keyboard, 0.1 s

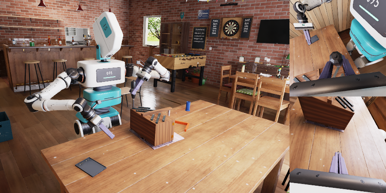R -172 565 1035, 61 78 17, 50 -21 -84, 2. L -74 390 1364, -52 82 -25, -44 0 90, 34. Base. Camera 1457, 1 30 96, 100 -4 0

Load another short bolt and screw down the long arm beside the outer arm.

R> d12 r7 w11 i2 e1 l3 x2 L> x10
